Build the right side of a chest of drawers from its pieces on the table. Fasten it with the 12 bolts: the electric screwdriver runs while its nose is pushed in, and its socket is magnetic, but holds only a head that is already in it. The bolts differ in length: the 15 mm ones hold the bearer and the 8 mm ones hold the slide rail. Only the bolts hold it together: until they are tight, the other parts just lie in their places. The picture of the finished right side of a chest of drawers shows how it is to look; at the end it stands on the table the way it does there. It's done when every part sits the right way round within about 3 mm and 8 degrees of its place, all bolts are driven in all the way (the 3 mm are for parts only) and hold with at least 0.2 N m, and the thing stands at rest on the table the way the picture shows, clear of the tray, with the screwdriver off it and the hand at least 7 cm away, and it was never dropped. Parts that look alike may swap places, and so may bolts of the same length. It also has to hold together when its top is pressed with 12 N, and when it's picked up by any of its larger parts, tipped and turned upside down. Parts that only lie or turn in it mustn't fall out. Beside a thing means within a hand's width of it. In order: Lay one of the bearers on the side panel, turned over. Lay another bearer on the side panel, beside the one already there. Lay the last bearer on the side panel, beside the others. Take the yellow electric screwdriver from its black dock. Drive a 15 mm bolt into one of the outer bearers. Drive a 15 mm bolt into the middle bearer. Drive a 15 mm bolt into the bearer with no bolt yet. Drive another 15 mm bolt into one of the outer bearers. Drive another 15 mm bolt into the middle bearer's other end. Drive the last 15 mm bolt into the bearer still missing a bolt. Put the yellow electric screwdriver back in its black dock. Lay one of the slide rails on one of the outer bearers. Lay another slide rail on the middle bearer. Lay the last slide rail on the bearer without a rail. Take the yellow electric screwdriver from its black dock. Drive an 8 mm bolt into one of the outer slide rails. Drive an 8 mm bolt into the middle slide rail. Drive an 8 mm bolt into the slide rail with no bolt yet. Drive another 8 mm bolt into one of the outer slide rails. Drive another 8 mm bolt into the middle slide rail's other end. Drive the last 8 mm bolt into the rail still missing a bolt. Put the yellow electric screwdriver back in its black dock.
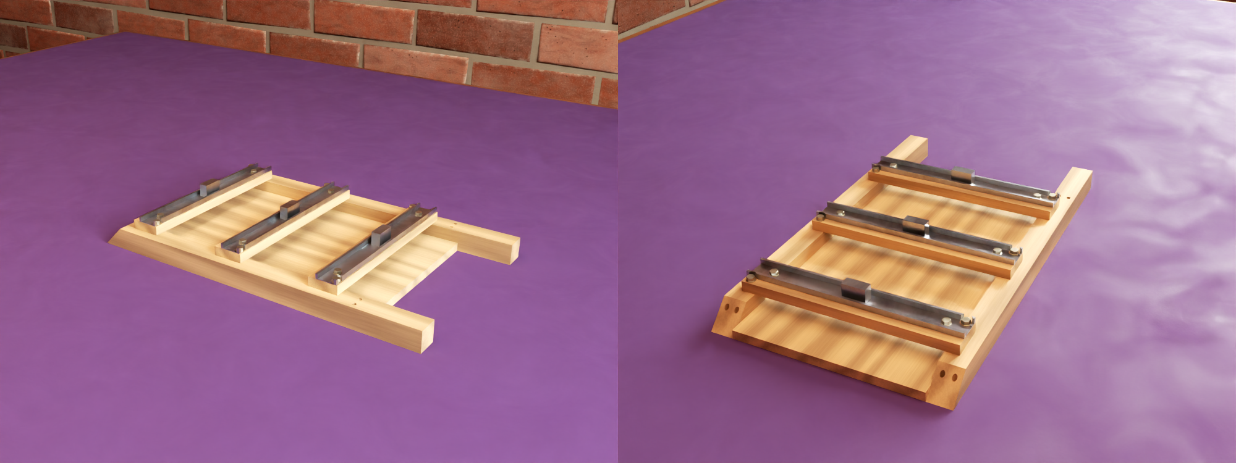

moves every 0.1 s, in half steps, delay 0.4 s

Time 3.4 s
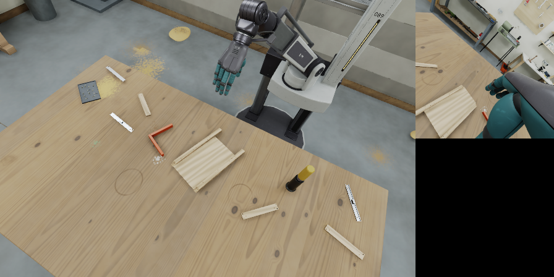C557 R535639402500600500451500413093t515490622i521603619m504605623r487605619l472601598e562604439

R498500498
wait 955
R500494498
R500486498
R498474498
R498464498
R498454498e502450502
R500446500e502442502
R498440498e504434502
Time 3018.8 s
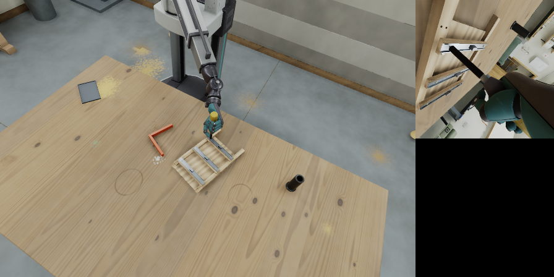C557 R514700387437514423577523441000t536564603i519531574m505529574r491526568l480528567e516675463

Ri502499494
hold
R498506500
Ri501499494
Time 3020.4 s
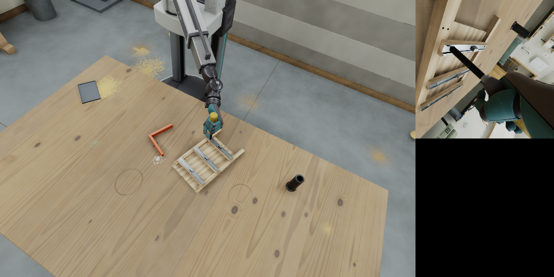C557 R514701387437515423577523441000t536564602i519531574m506529574r492526568l480528567e516676462

hold
hold
Rr500500491
Rl502501486
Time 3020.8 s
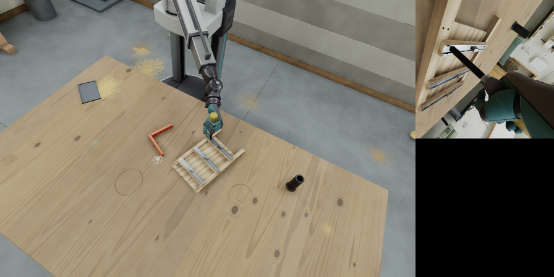C557 R514701387438515423578523441000t536564603i519532574m506529574r492526569l480528567e516676462

Ri501499493m499499499
Rt498503498
hold
R498504498t497503498
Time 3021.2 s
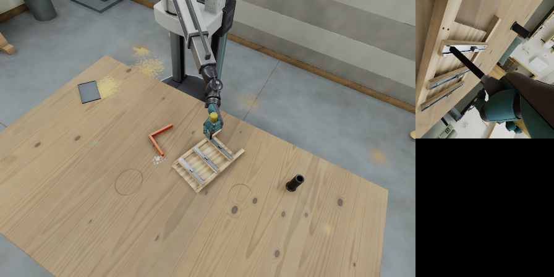C557 R514701387437515423577523441000t536564603i519532574m506529574r492526568l480528567e516676462

hold
R498506500t497503499m501500500
Rt499502499
Rt499501500l503501485
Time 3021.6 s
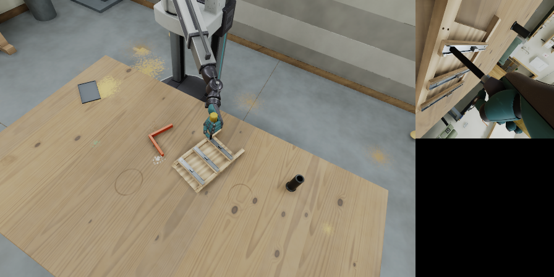C557 R514701387437515424577523441000t535564602i519532574m505528574r491526568l479528567e516676462

R498504498
hold
Rt499502499i502499493
R498506500m500501499
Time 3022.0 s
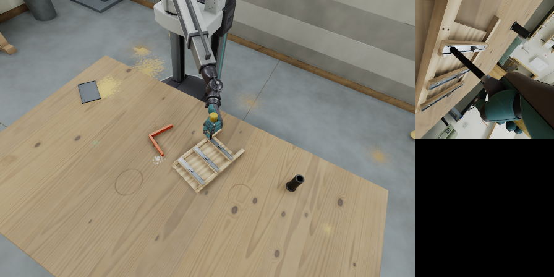C557 R514701387437515424577523441000t535565602i519532574m506528574r491526568l479528567e516676462

hold
hold
R498504498r501501491
Rt499501499
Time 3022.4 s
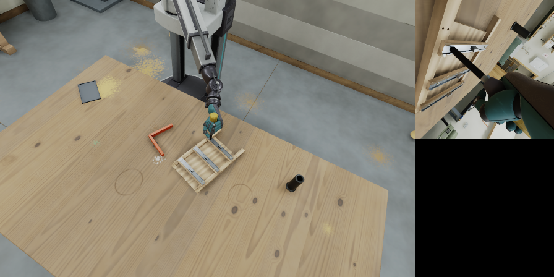C557 R514701387437515423577523441000t535564602i519531574m506528574r491526568l479528567e516676462

hold
Rt498502499
Ri501499493
hold
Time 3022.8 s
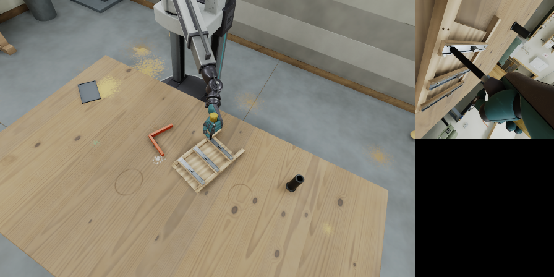C557 R514701387437515424577523441000t536564602i519531574m506529574r492526568l479528567e516676462

Rt497503500
hold
Rt497503499m500499500
Rl502501485
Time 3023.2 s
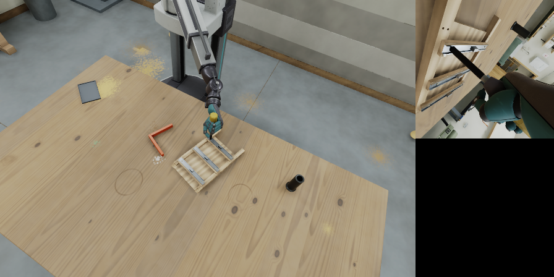C557 R514701387437515423578523441000t536564602i519531574m506529574r492526568l480528567e516676462

Rt498502499i500499493
R498502500t499501499
R498496498r500501490
R502492494500502504500
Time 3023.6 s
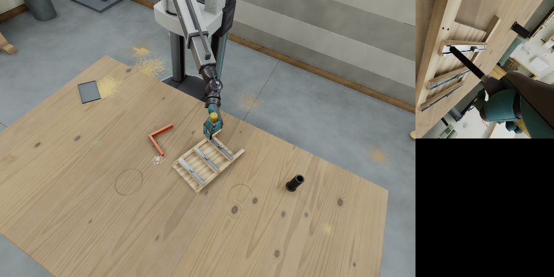C557 R514701387437515423578523441000t535564603i519531574m506529574r492526568l479528567e516676462

R511494485509502513500
R521500479519500523500i501499493
R523504477524500527500t498502499m500501499l503501484
R523508477524500527500t498503499
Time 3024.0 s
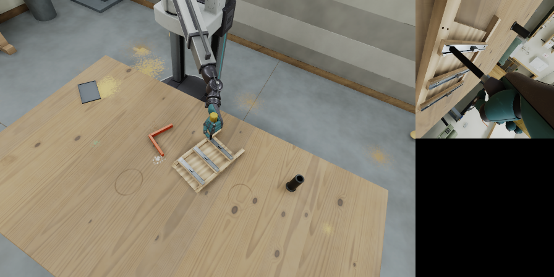C557 R514701387437515424577523441000t536564603i519531574m506528574r492526568l479528567e516675462

R523512475526500525500
R521512477523498523500t499502499
R511504483
R504492492
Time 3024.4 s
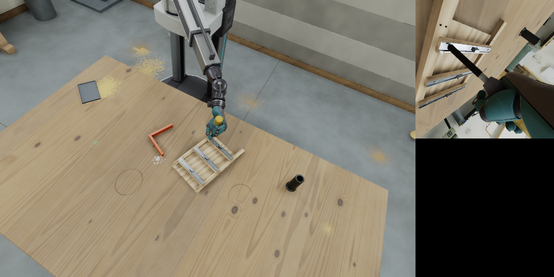C557 R518701383435515426572543446000t536564603i519531573m506529574r492526568l480528566e524671455

R502486494t498502499
R502484494
hold
hold
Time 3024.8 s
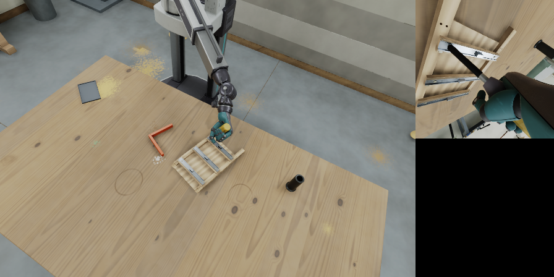C557 R522703379434516427566559453000t536564603i519531573m506529574r492526568l480528566e529669449

R496498500
Ri502499493
Rm500499500
Rl502501484
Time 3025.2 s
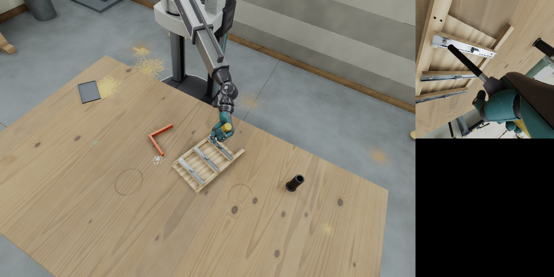C557 R523700378433516427566558452000t536564603i519531573m506529574r492526568l480528566e529667448

Ri501499493
hold
R498498500502500500500
hold
hold
Rm499501500
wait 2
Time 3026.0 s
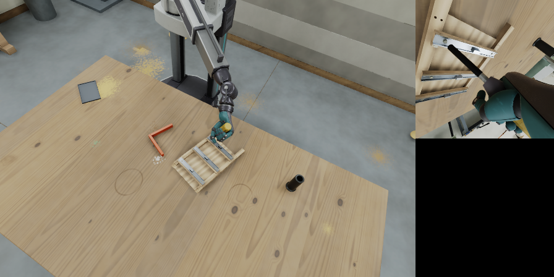C557 R523700378433515427566559453000t536564603i519531573m506528574r492526568l480528566e529667448

Rm500500499
hold
hold
Rm501500499
hold
Ri500499493
hold
hold
hold
hold
hold
hold
Ri501499493
Rm500499499
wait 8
Rl503501484
Rm500501500
hold
hold
Rr499501490
Ri502500494
hold
hold
Rl502500484
Ri501499493
Rm500499500
hold
Rr500502491
hold
hold
Rm499500499l503501484
hold
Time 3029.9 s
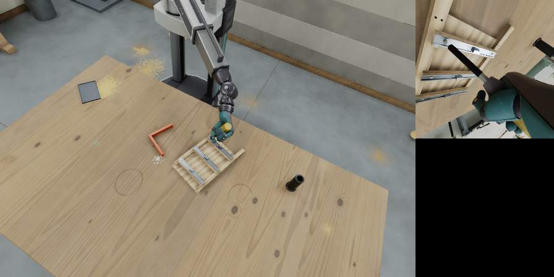C557 R523700378433515427566559453000t536564603i519532573m505529574r492526568l480528566e529667448

hold
Ri500499493
Rr500501490
Rm501501499
hold
Ri501498493
hold
hold
Rl502501485
hold
hold
hold
Rm500499500
hold
hold
hold
hold
hold
hold
Ri501499494
hold
Rm500501499
Rr500500490
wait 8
Rm500499500r500501491
hold
hold
hold
hold
hold
hold
Rm500501499
hold
Ri502499494
hold
hold
Rl503501486
hold
hold
Ri501499493
hold
Rm500499500
hold
hold
Ri500499493m500500499
Rl502501486
hold
hold
Rr500502491
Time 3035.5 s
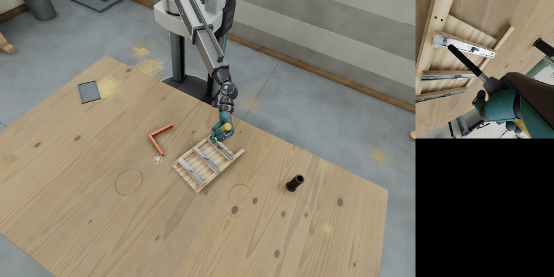C557 R523700378433515427566559453000t536564603i519531573m506529574r492526568l480528567e529667448

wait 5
Rm500501500
hold
hold
Ri501499494r500501490
hold
Rm500500499
hold
hold
R500488500
R500476498m500499499
R502466498
R502462498
R500470498
hold
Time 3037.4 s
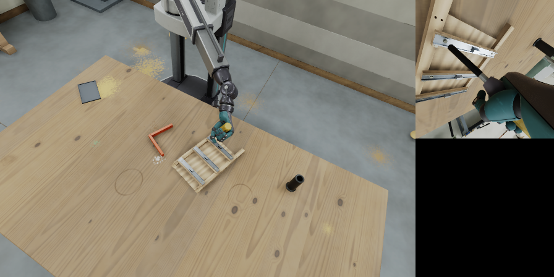C557 R523699378433516427566559453000t536564603i519531574m505529574r492526568l480528567e529665448

R498496500
hold
hold
Rr500500490
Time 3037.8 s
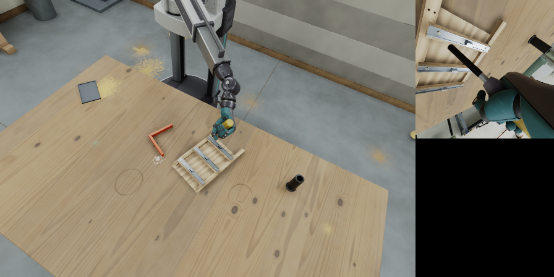C557 R524693378433516427566559453000t536564603i519531574m505529574r492526568l480528567e530661448

Ri502499493
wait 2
B500504500
Rm500501500 B500513500
B500524500
Ri501500493 B500534500
B500542500
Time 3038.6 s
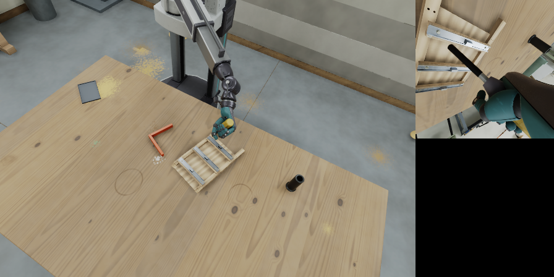C557 R524693378433515427566559453000t536564603i519531574m505528574r492526568l480528567e530661448

B500548500
B499553500
B499557500
B500557500
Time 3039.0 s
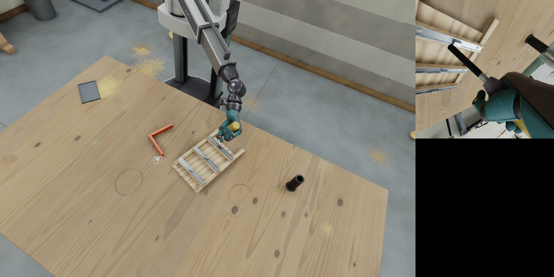C557 R533693372433515427566559453000t536564603i519532574m505529574r492526568l480528567e542661441

Ri500499493m500499500r499501490 B500554500
B500550500
B500543500
B500534500
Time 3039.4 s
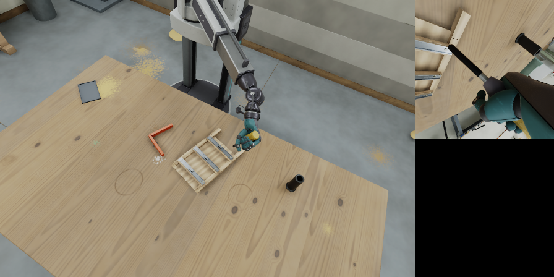C557 R553693361433515427565559453000t536564602i519532573m505529574r492526568l480528567e562661430

Rm500500499 B499524500
R496498500 B499513500
Rr500501491
Rt498503498
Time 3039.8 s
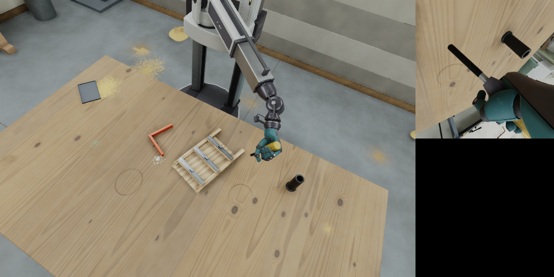C557 R570693351433515427565559453000t536564603i519532573m505528574r491526568l480528567e578661421

hold
Rt497503498
Ri501498494
Rt497503499
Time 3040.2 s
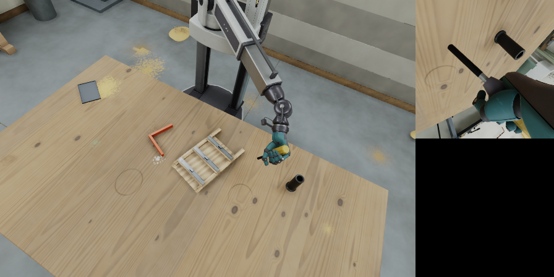C557 R574693349433515427566559453000t536564603i519532573m505529574r491526568l480528567e581661420

hold
Rt499502500
Rt500501500
Rr500502490
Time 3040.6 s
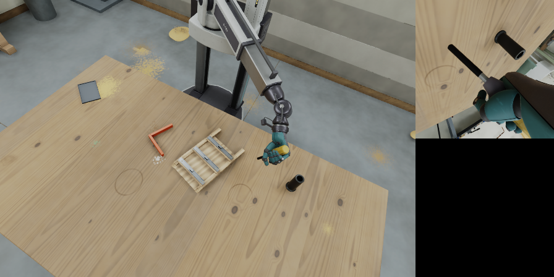C557 R575693349433515427566559453000t535564603i519531574m505529574r491526568l480528567e581661419

Rm501501499
hold
Ri501499493
Rm500500499
R504494498500500498500
R523484487496498492500
R545474477491496487500
R560464468487494483500m499500499
R568458464485492481500
R570456462485492481500
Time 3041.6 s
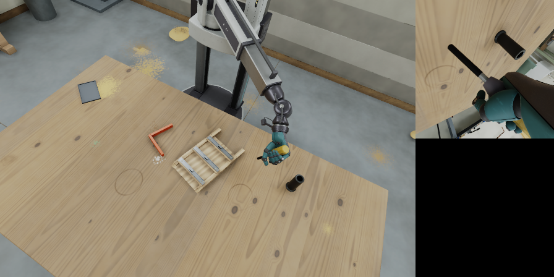C557 R575692349434515427566558452000t536564603i519531573m506529574r492526568l480528567e582660419

R572456462485492481500r500501490
R572458462483492481500m500499500
R568464464485492481500
R554478471487492483500
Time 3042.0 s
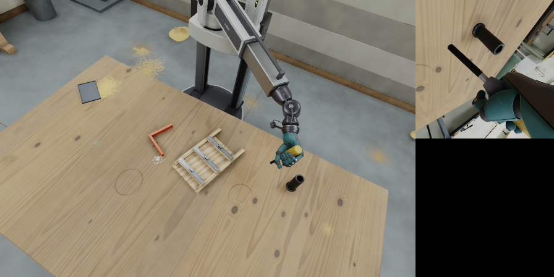C557 R589685342439516423574545450000t536564603i519531573m505529574r492526568l480528567e590657414

R539492478491494487500
R521508485494496492500
R509518489i501499494
Rm501500499
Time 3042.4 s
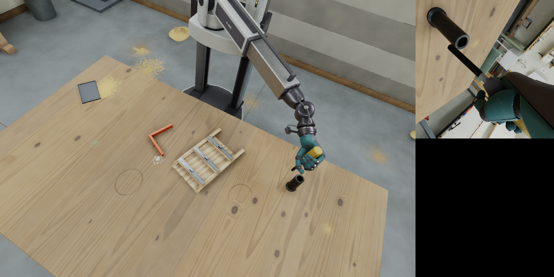C557 R604677334444515418582529450000t536564603i519531573m505528574r492526568l480528567e599655409

hold
hold
hold
Rm500501499
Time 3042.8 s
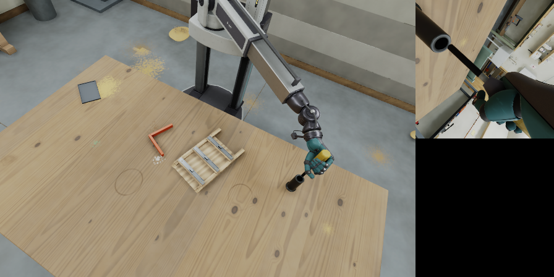C557 R609679331447513416584523450000t536564603i519531574m505528574r492526568l480528567e601658407

hold
hold
hold
hold
Rm499500500
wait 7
Rm501499499
hold
hold
Rr500500490
hold
hold
hold
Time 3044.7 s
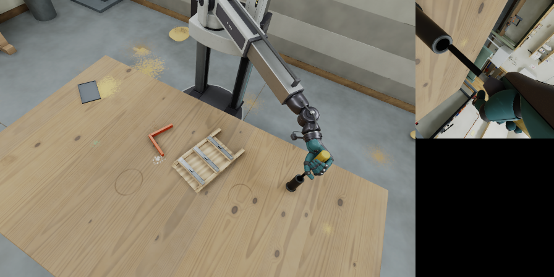C557 R609679331447513416584523451000t536564603i519531574m506529574r492526568l480528567e601658407

Rm500501500
hold
hold
hold
hold
hold
Rm499500499
Rr500501491
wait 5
Ri500499494
Rm501499500
hold
hold
hold
Rt498502499m500500499
hold
Rt497502498
Rt498502499i501499494
hold
Rm500501499
hold
hold
hold
Rr500502491
hold
hold
hold
hold
Rr500501490
Rm499500500
hold
Ri502499494
hold
hold
Rm501499499
hold
hold
hold
Ri501500493
hold
hold
hold
Ri500499494m500501500
hold
hold
hold
hold
Rt498502499
Rr500500490
Rt498503498
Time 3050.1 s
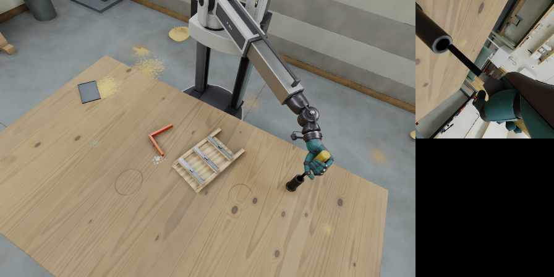C557 R609679331447513416584523451000t535565602i519532574m506529574r492526568l480528567e601658407

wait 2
Rt497503499i501498494m499499499
hold
R498500500
R494504496t499502499
R492508494t499501499
R490510493m501500500
R492510494t499501499i502499493
R494510498
R496508500
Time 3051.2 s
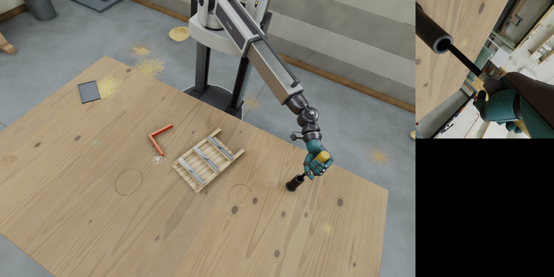C557 R608680330447513416584523450000t535564602i519531574m505528574r492526568l480528567e600659407

R498506500m500501499r500501490
R498504498
hold
hold
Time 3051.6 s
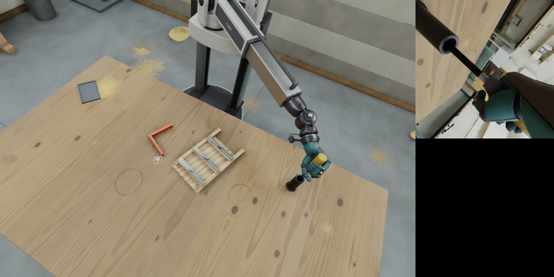C557 R607682330447513416584523451000t536564602i519531574m506528574r492526568l480528567e599661406

Ri501499493
hold
hold
Ri500499494
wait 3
Rm500499500
Rr499501490
hold
hold
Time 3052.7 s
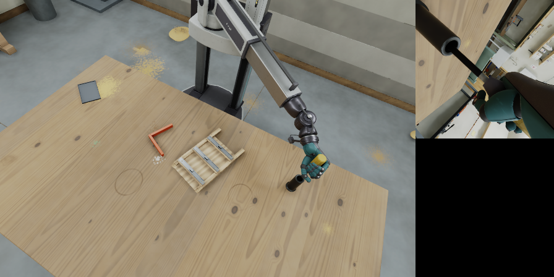C557 R607683329447513416584523451000t536564602i519531574m506528574r491526568l480528567e599662406

hold
R498502502
R498506502
R498510502r500502490
R496510502m500501499
R496510502
R496510500
R496510498i501500494
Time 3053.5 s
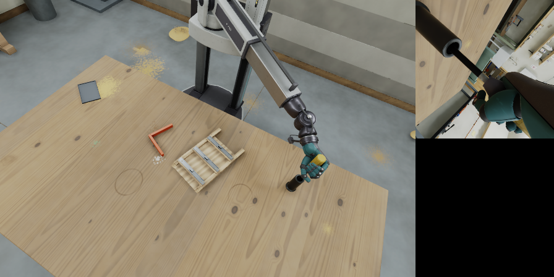C557 R607685330447513416584523451000t536564602i519531574m506528574r491526568l480528567e599663406

R498512498
R498510498
R498510500
R498508500m499500499
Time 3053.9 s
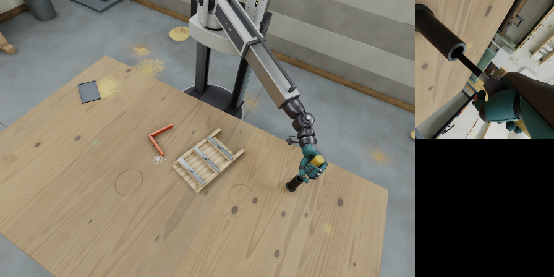C557 R607687330447513416584523451000t536564602i519531573m506529574r491526568l480528567e599665406

R498508500r500501490
R498508500
R498508500
R498508500
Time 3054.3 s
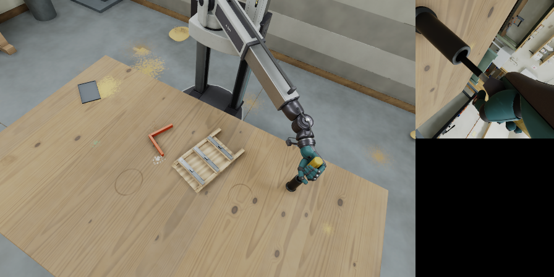C557 R607689330447513416584523451000t536564602i519532573m505529574r491526568l480528567e599667406

R498510500i501499494m501499500
R498510500
R498510500
R498510500
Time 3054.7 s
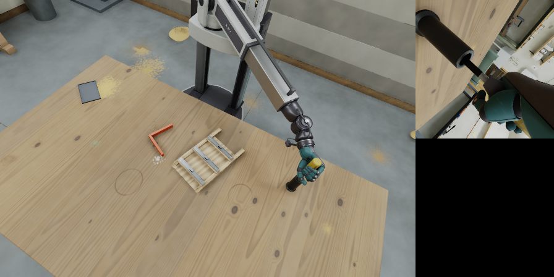C557 R607692330447513416584523451000t536564602i519532573m505529574r492526568l480528567e599669406

R498510500m500500499
R498510500
R500510500
R500510500
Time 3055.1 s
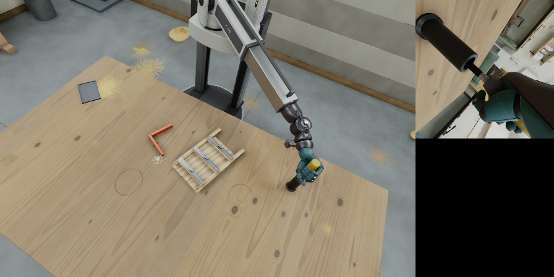C557 R607694330447513416584523451000t536564602i519532573m506528574r492526568l480528567e599671406

R498510500
R496510500
R496510500
R496510500m500501499
